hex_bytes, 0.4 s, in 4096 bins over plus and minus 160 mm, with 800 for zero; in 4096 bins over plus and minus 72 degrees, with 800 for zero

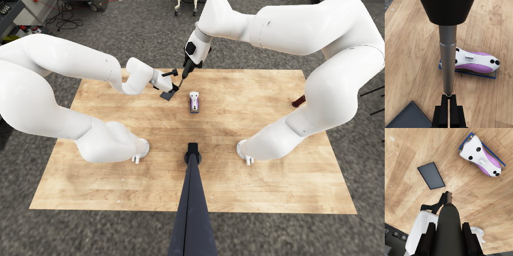R -17 494 535, -40 92 -7, 60 20 -77, 32. L -109 646 515, 62 77 15, 23 1 -97, 2. Camera 782, 0 93 36, 100 0 0

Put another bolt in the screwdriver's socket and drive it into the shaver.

800800800800800800C6983E7FC7ED800800800FFF
